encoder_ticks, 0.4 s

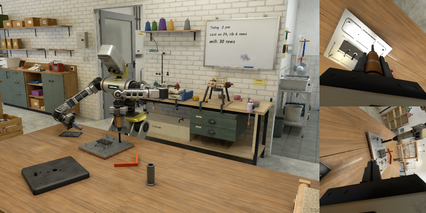R joints 49 33 -57 82 119 -69 20, 442 -24 87, -22 88 -42, 3 44 90, 3. L joints 97 69 -94 120 93 -91 72, 372 283 150, 0 0 -100, -36 93 0, 36. Torso joints 345. Base. Camera 1592 1381 666, -82 -52 -24, -54 84 0
2607,2428,1396,2980,3399,1260,2276,3,3147,2832,983,3412,3108,1009,2867,36,345,0,0,2048

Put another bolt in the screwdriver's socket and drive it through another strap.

2605,2424,1374,2976,3445,1310,2437,0,3143,2833,980,3411,3105,1015,2865,0,345,0,0,2048
